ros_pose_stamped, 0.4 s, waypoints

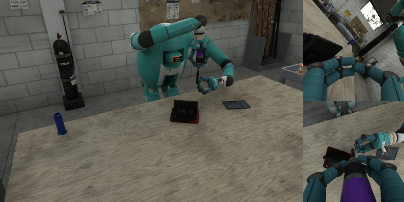R 440 -2 271, 0 5 -100, 21 98 4, 21, tips 0 -20 145, 12 16 145, -12 20 145. L 438 10 123, -3 -100 3, -68 4 73, 0, tips 0 6 128, 12 -6 130, -12 -4 130. Base. Camera 1411 -722 664, -81 35 -47, 41 91 -3
right_pose: {position: {x: 0.4404, y: -0.0018, z: 0.2706}, orientation: {x: -0.103, y: -0.994, z: -0.023, w: 0.004}}
right_gripper: {position: 0.0210}
right_thumb: {thumb_x: 0.0000, thumb_y: -0.0201, thumb_z: 0.1446}
right_index: {index_x: 0.0115, index_y: 0.0163, index_z: 0.1455}
right_middle: {middle_x: -0.0115, middle_y: 0.0196, middle_z: 0.1452}
left_pose: {position: {x: 0.4376, y: 0.0102, z: 0.1228}, orientation: {x: 0.645, y: -0.263, z: 0.251, w: 0.672}}
left_gripper: {position: 0.0000}
left_thumb: {thumb_x: 0.0000, thumb_y: 0.0058, thumb_z: 0.1285}
left_index: {index_x: 0.0115, index_y: -0.0057, index_z: 0.1296}
left_middle: {middle_x: -0.0115, middle_y: -0.0039, middle_z: 0.1296}
base: {forward: 0.0000, left: 0.0000, turn_left: 0.000}

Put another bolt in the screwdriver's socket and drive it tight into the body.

right_pose: {position: {x: 0.4403, y: -0.0018, z: 0.2716}, orientation: {x: -0.103, y: -0.994, z: -0.023, w: 0.003}}
right_gripper: {position: 0.0064}
right_thumb: {thumb_x: 0.0000, thumb_y: 0.0085, thumb_z: 0.1306}
right_index: {index_x: 0.0115, index_y: -0.0027, index_z: 0.1374}
right_middle: {middle_x: -0.0115, middle_y: -0.0063, middle_z: 0.1322}
left_pose: {position: {x: 0.4358, y: -0.0016, z: 0.1238}, orientation: {x: 0.645, y: -0.264, z: 0.251, w: 0.672}}
left_thumb: {thumb_x: 0.0000, thumb_y: 0.0049, thumb_z: 0.1282}
left_index: {index_x: 0.0115, index_y: -0.0048, index_z: 0.1288}
left_middle: {middle_x: -0.0115, middle_y: -0.0024, middle_z: 0.1287}
